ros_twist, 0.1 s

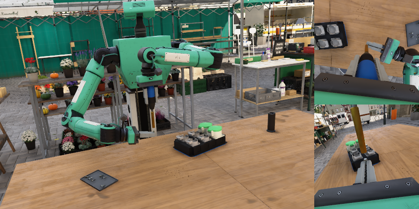R 536 -122 128, 9 98 -16, 100 -9 0, 3. L 538 -112 295, 1 0 -100, 0 -100 0, 36. Base. Camera 1671 -445 600, -92 29 -27, 32 94 -7

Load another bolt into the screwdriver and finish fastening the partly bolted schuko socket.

right_twist: {linear: {x: 0.000, y: 0.000, z: 0.000}, angular: {x: 0.00, y: 0.00, z: 0.00}}
right_gripper: {position: 0.000}
left_twist: {linear: {x: -0.002, y: 0.000, z: -0.019}, angular: {x: 0.00, y: 0.00, z: 0.00}}
left_gripper: {position: 0.000}
cmd_vel: {linear: {x: 0.000, y: 0.000}, angular: {z: 0.00}}
